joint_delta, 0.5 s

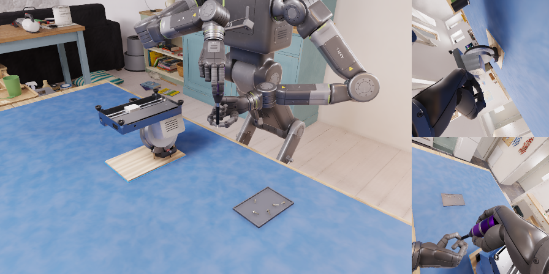R joints 73 -2 -76 103 44 -87 56, 360 182 259, -1 2 -100, 76 66 0, 28, tips 17 27 124, 24 70 125, 6 70 125, -10 43 56, -22 42 51. L joints -14 47 -40 130 -57 -36 1, 366 185 133, 92 34 -21, -34 94 1, 0, tips 18 -40 106, 19 -53 107, 6 -44 67, -10 -42 59, -21 -41 54. Torso joints 340. Base. Camera 1058 834 621, -62 -62 -49, -71 70 0

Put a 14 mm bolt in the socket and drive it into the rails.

R498521511493549557394486t503532488i497484495m500484494r500500500l500500500 L499501501500500500501500t500498499i500502498m500500500r500500499l500500500 B500500500
